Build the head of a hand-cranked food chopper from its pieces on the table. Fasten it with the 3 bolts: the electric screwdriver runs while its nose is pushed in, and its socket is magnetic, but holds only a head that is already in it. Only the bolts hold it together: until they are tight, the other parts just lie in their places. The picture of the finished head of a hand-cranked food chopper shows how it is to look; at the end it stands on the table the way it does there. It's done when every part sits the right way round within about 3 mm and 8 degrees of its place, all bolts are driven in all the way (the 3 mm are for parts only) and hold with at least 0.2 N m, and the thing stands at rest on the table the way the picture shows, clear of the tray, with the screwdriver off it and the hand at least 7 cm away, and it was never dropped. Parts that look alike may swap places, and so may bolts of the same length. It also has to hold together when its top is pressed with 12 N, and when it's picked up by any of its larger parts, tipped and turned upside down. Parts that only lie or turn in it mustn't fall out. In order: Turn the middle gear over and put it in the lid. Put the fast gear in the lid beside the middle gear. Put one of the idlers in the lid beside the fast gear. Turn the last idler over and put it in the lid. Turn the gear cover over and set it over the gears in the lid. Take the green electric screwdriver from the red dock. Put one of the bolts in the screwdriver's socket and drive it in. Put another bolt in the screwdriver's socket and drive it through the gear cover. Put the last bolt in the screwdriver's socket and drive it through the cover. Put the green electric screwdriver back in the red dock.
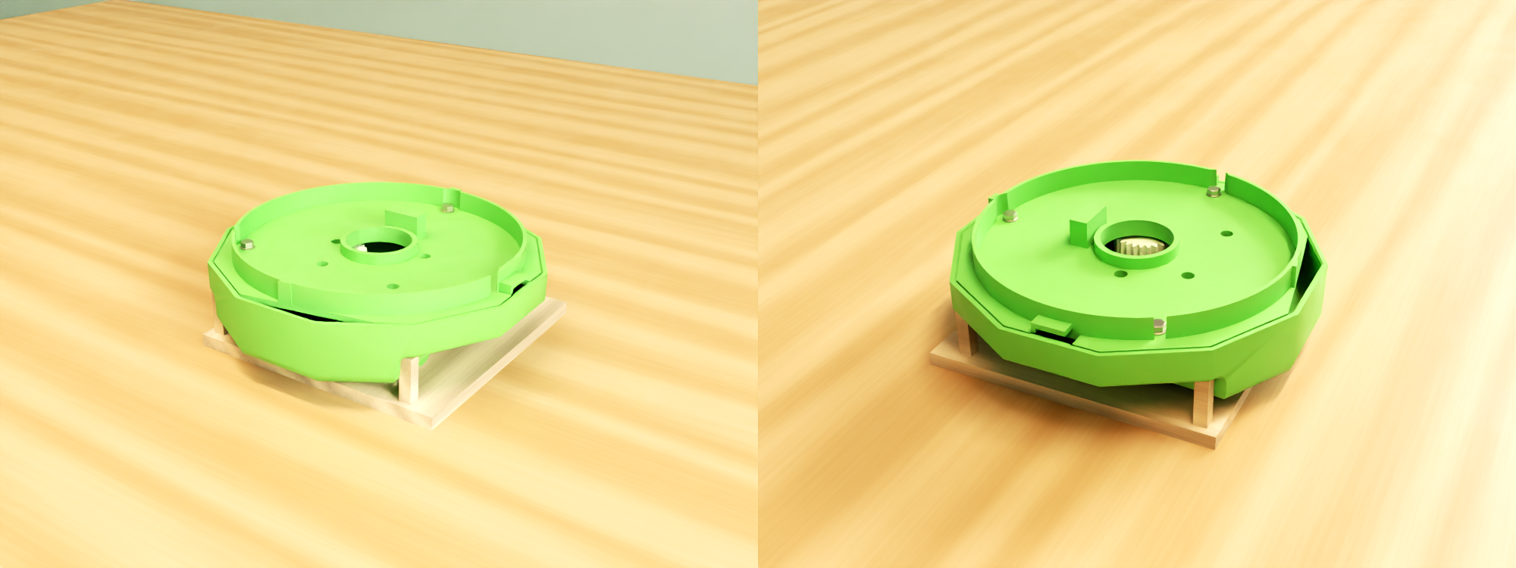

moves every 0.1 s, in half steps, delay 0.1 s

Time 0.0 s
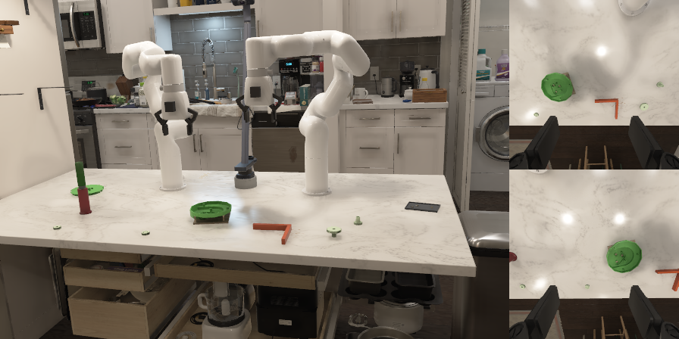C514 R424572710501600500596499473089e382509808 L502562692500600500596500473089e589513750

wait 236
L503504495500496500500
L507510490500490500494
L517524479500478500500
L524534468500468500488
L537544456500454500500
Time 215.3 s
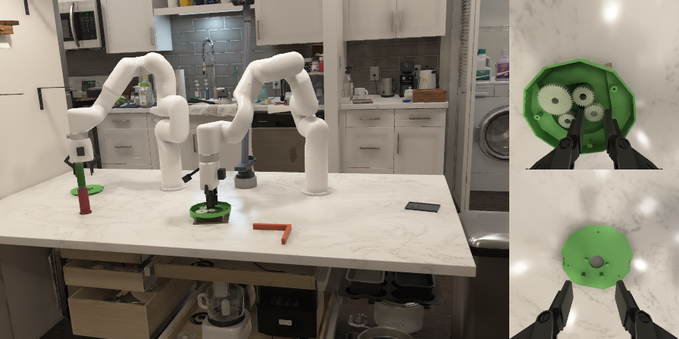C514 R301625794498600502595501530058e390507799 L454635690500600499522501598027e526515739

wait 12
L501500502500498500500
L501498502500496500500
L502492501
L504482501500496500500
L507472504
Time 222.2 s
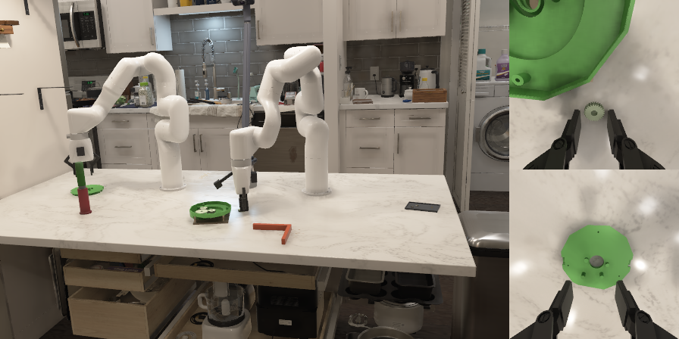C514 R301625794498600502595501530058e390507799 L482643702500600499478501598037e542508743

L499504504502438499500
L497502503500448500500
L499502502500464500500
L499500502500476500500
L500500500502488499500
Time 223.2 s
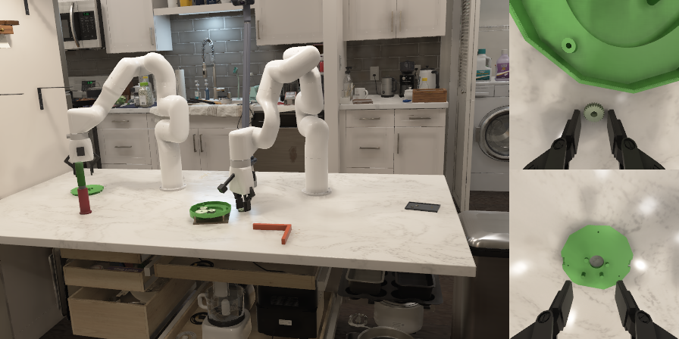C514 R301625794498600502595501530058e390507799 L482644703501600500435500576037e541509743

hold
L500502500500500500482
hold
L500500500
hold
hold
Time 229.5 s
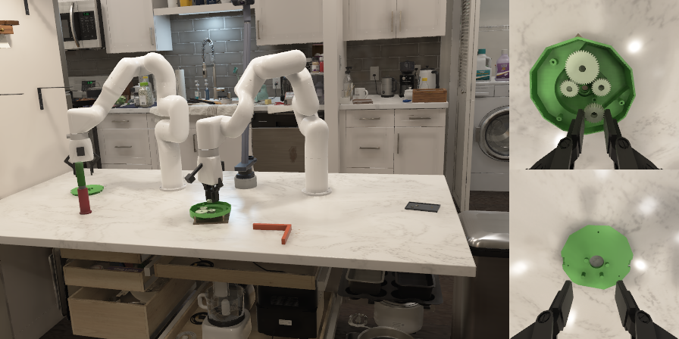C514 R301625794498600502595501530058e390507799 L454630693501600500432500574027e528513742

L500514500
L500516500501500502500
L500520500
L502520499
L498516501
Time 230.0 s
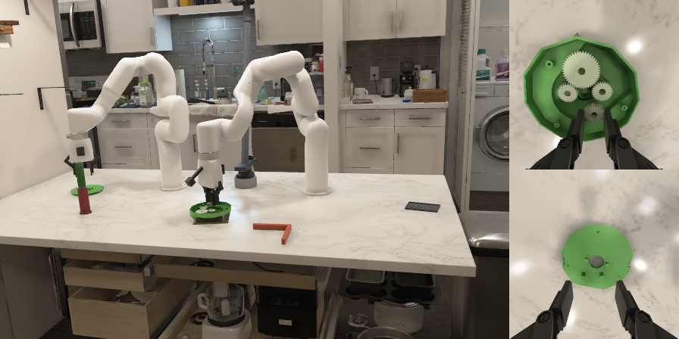C514 R301625794498600502595501530058e390507799 L454634693500600500432500574027e526514741

L497510497
L498506499
L496502499
hold
hold
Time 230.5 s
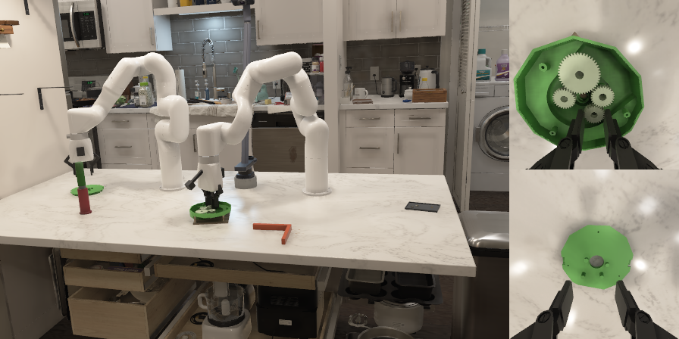C514 R301625794498600502595501530058e390507799 L453636692500600500432500574027e524515741

hold
hold
hold
hold
hold
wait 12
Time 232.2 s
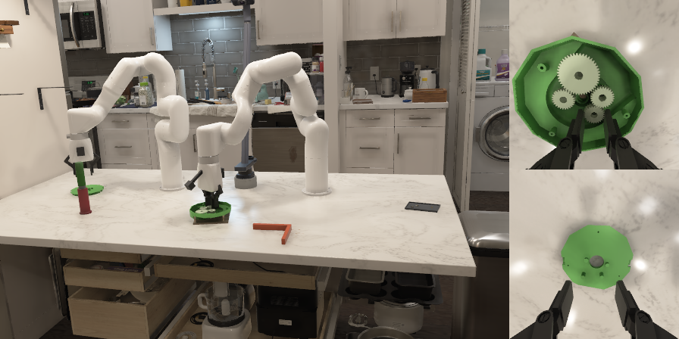C514 R301625794498600502595501530058e390507799 L453636692500600500432500574027e524515741

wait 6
L500500500500500500514
L500500500500500500504
hold
hold
hold
hold
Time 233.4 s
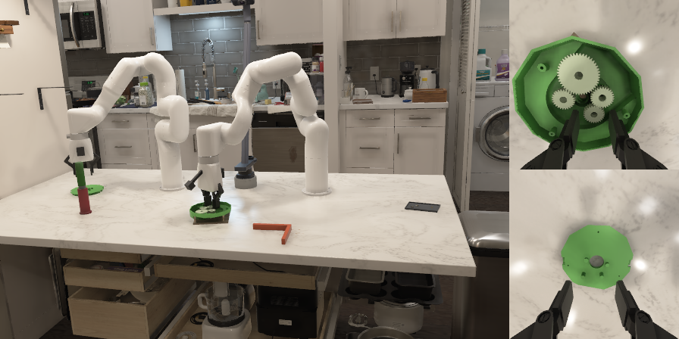C514 R301625794498600502595501530058e390507799 L453636692500600500432500574041e524515741

hold
hold
hold
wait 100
L500496500
L500494500
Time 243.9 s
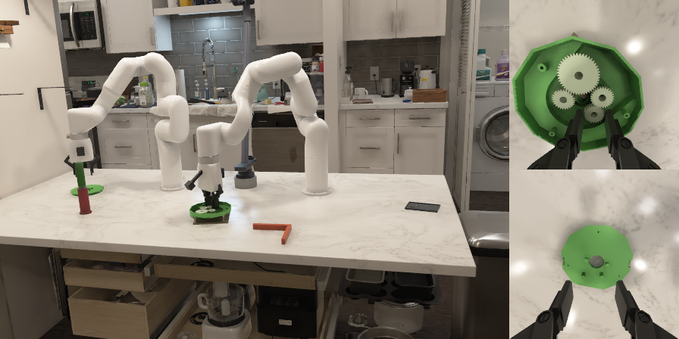C514 R301625794498600502595501530058e390507799 L453636692500600500432500574031e524515741

L500486500
L500482500
L501472498
L508470498
L517468493
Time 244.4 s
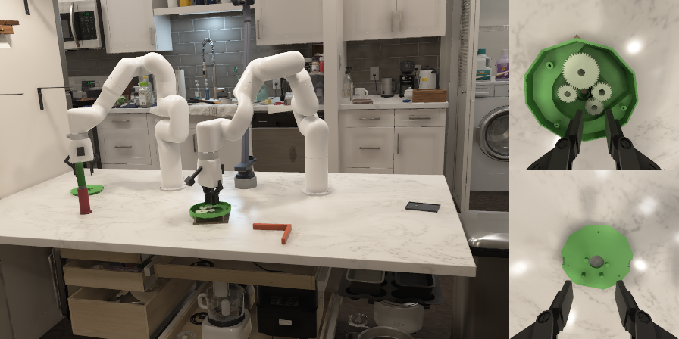C514 R301625794498600502595501530058e390507799 L454630692500600500432500574031e528513742

L528468490
L544464481
L559460474
L570464469
L574470468
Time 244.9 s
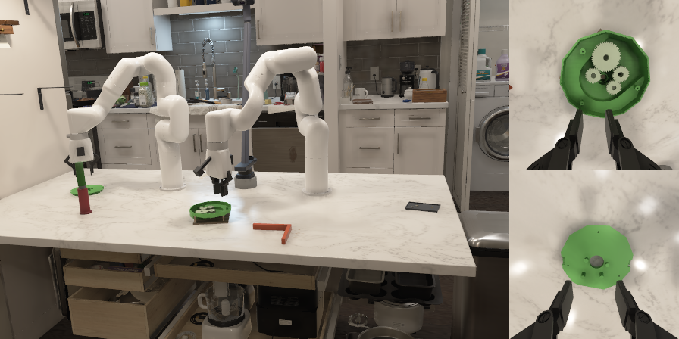C514 R301625794499600502595501530058e390507799 L468621686500600500432500574031e541509742

L578470467
L580466466
L577466469
L576470468
L574468468
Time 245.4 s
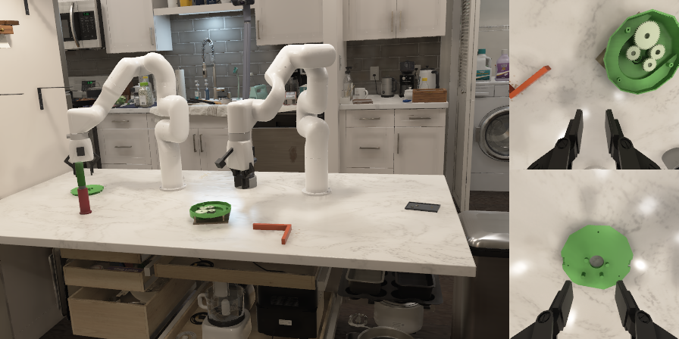C514 R301625794499600502595501530058e390507799 L486613679499600500433499574031e556506744

L576466468
L578462467
L578464467e551504512
L579462465
L576466468
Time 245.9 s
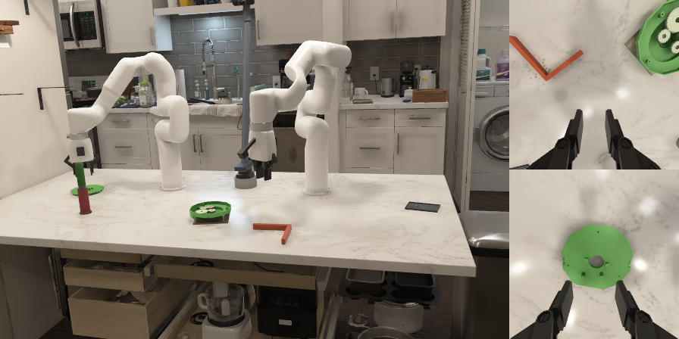C514 R301625794499600502595501530058e390507799 L506604670499600500432499574031e570507748

L573466466
L568470470
L558474477
L548478480
L530486487499500498500
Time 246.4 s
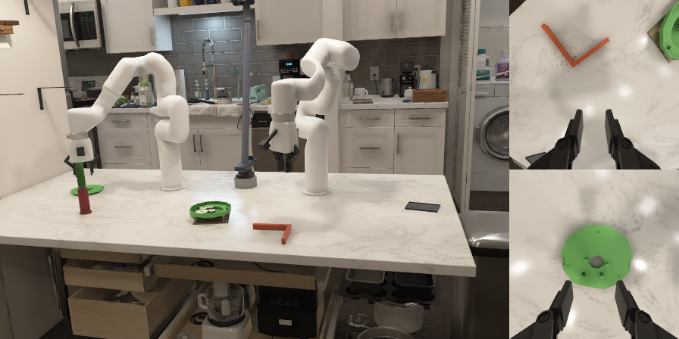C514 R301625794499600502595501530058e390507799 L523596663499600500433499574031e577508752

L521492492
hold
hold
L500500500
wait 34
R500502500
R499506498
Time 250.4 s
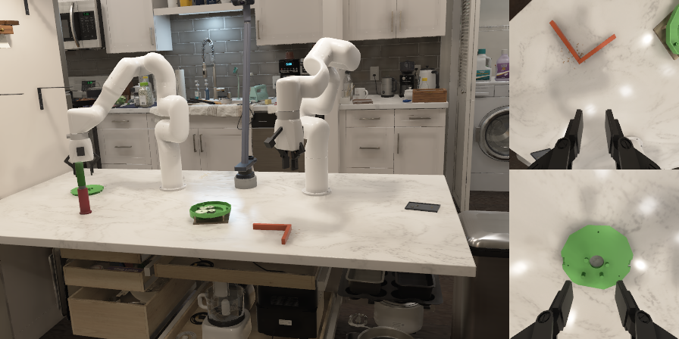C514 R301625794498600502595501530058e390507799 L525596662500600500432500574031e577509752

R501512496
R504520491
R503528489502500499500
R504536486
R502538485
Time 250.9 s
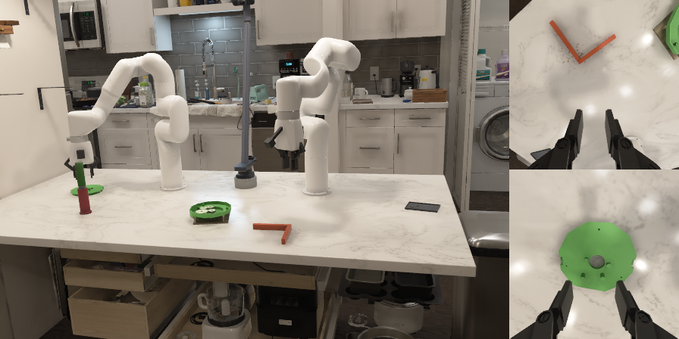C514 R301631792499600503595500530058e386507795 L525596662500600500432500574031e577509752

R502538485
R500534487
R500530494
R499522498
R500518500
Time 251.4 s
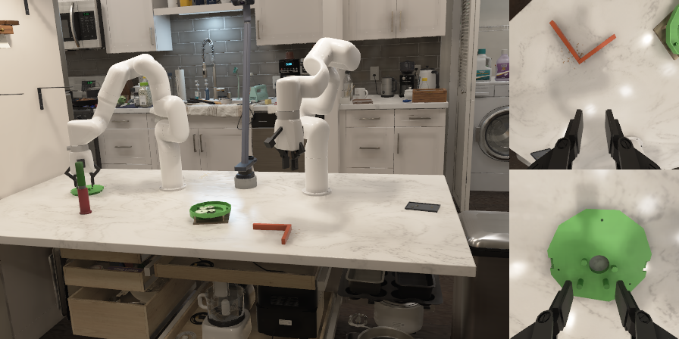C514 R302639789499600503595500530058e380509789 L525596662500600500432500574031e577509752

R500514500
R500508500
R498502501
hold
hold
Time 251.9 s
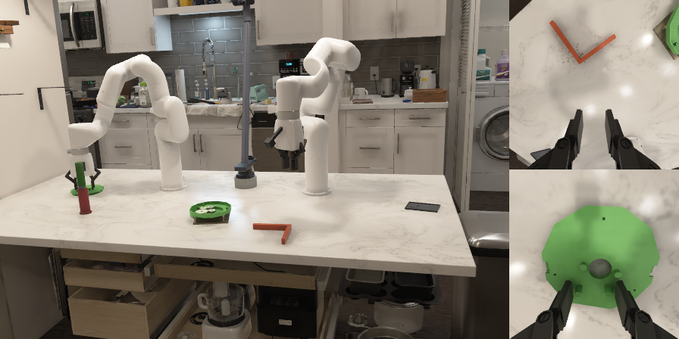C514 R302641789499600503595500530058e379510788 L525596662500600500432500574031e577509752

R500500500500500500481
hold
hold
hold
hold
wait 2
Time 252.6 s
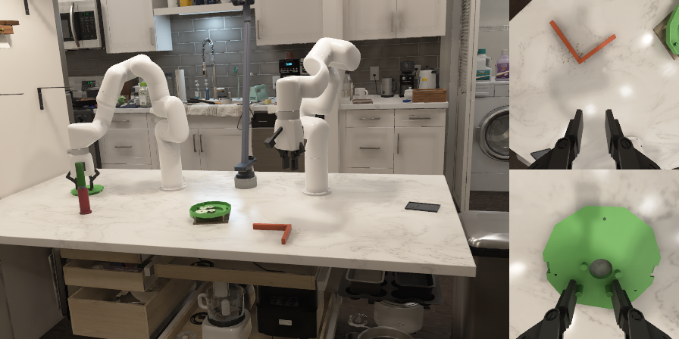C514 R302641789499600503595500530047e379510788 L525596662500600500432500574031e577509752

hold
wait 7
R500498500 L498498499501500502504
R500494500 L491498498502500506500
R499486498 L482496495504500513503
R499478498 L471496492507500525500e506502486
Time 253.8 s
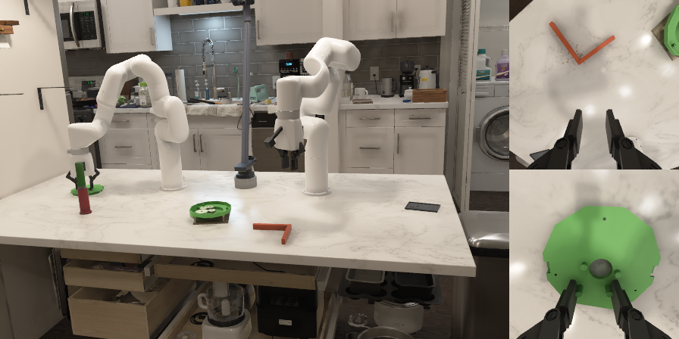C514 R302640789499600503595500530047e380509789 L524595662497600501432497573035e577509752

R501468496 L459492487511498536500
R502458493 L448492486516498547504
R506450486499500496500 L436490487518498553507
R512440478498500492500 L431488485517496560500
R520432467497500488500 L429486485517498560507e484500461
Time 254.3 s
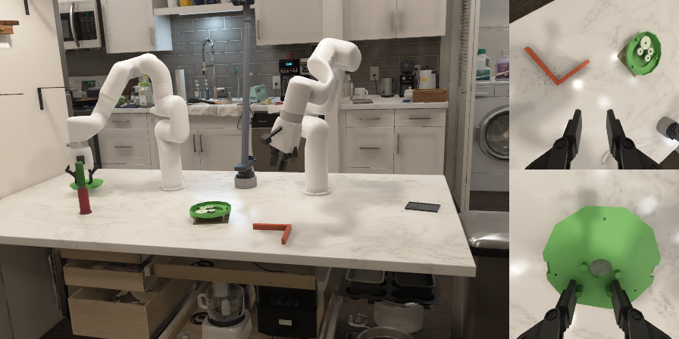C514 R303630787500600502595499530047e388507796 L511593659462591512438465570041e576509745

R527426457496500487500 L431488485520498561500
R531422449495500483500 L432488487519498559500e461500451
R533420441494500481500 L433482486517496560500
R533424441494502481500 L439478482514496556503
R537424439494500481500 L438484480517498558500
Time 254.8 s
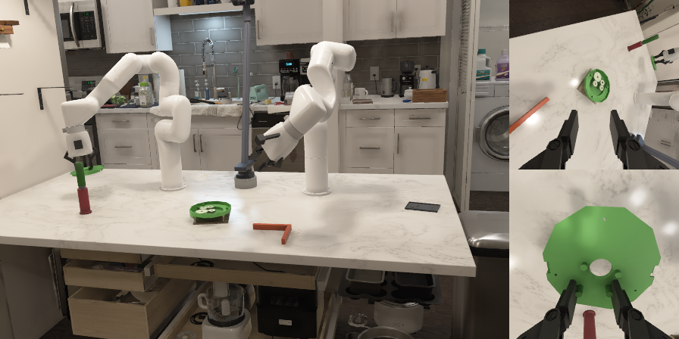C514 R311609773514599498595487530047e397507804 L492588655419554524469426560048e574511731

R538426445494500481500 L435488483519498557500
R538426443495500483500 L430488487521498557500
R538428443495500483500 L431488491517498551500e550580413
R541426440494500481500 L434492496514498542500
R544428437494500479500 L440492501511498530500
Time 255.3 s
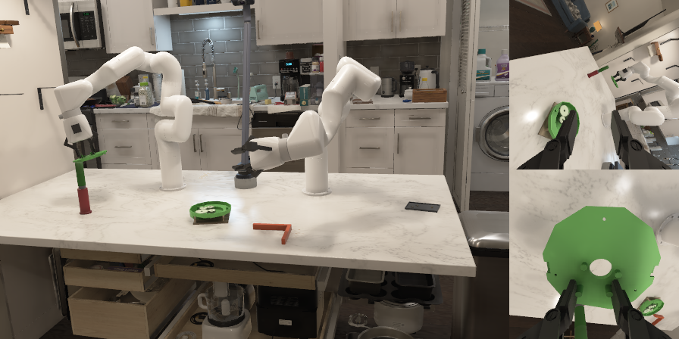C514 R320591759528596494592475530047e399507805 L475586651405509528506412547047e591530708

R547434432494500479500 L449494504506498519500
R551444431494500479500 L464498504503498510500
R558450427493500477500 L474502505
R562460426495502474500 L485500504
R565468421493502475500 L494500502500500500500
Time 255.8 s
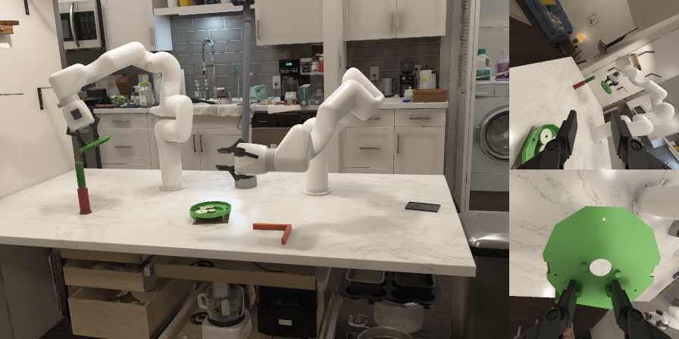C514 R332577744543590489587462531047e397506802 L466585652404500528513411544047e591536702

R568478418493500475500
R564484419493500475500
R566490418492500473500
R565498423493502475500
R564502425493502477500
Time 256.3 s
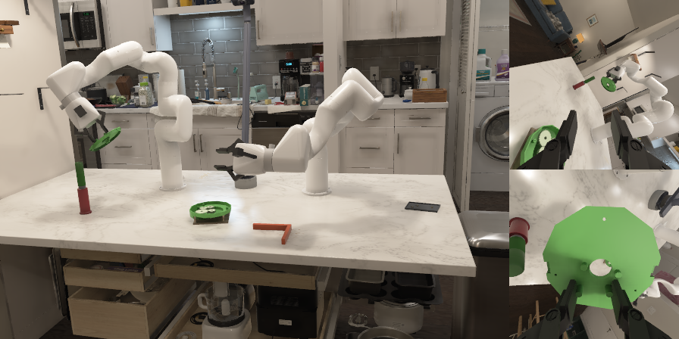C514 R351572722562577484577445533047e394506796 L466585652404499528513411544047e591536702

R569506422493502477500
R569508424493502475500
R573510423491502476500
R574512426493502475500
R577512428493502475500
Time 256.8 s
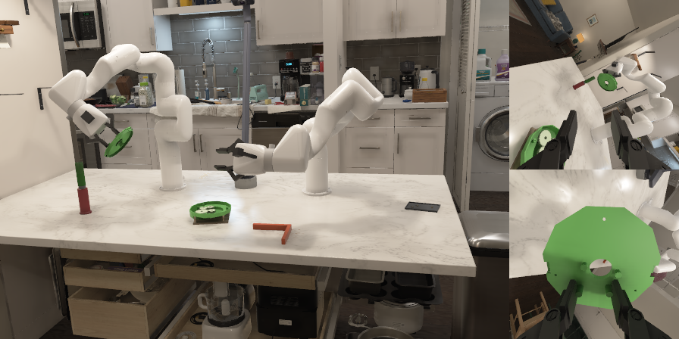C514 R367574704575563480565433536047e391507789 L466585652404500528513411544047e591536702

R577514430493502475500
R579514429493502475500
R582514432493502475500
R580512437493502477500
R580512437493502477500
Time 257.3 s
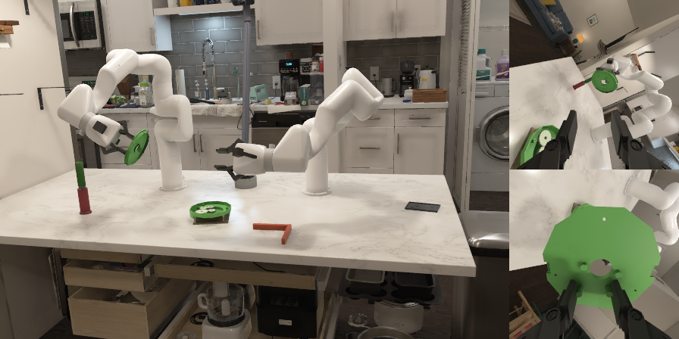C514 R387577687587544476550423539047e390509780 L466585652404500528513411544047e591536702

R581514435493502477500
R581514435493502477500
R584514436493502475500
R587514439493502475500
R586512444493504475500
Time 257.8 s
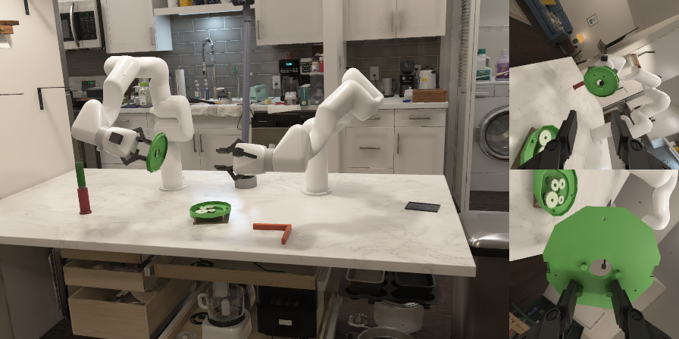C514 R408580670594524475533416543047e389512768 L466585652404500528513411544047e591536702

R590510445493502477500
R584514446494502479500e513524450
R581514449494502481500
R576510459495502483500
R566504468497502488500
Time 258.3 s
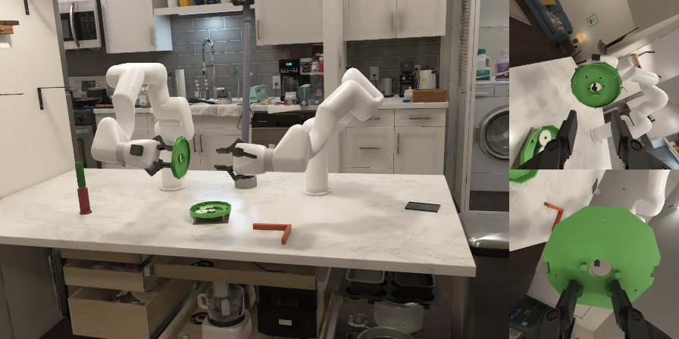C514 R432583656596503473516414548047e391518756 L466585652404500528513411544047e591536702

R553504476498502494500
R541502482499502496500
R526502488
R513500494
R503498497
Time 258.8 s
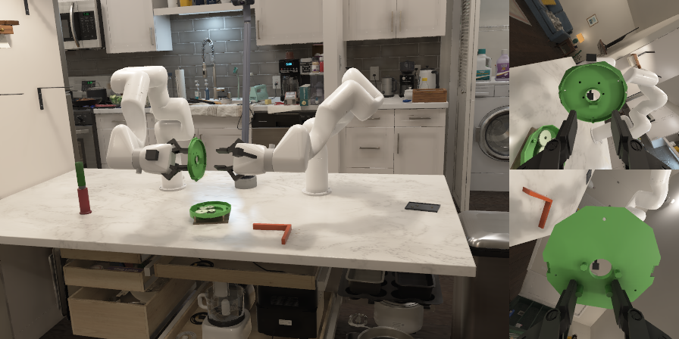C514 R441584652596500472514414549047e393520754 L466585652404500528513411544047e591536702

hold
hold
R500500500
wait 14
L498500501
L492500502
L483500505
L475498507500500500503
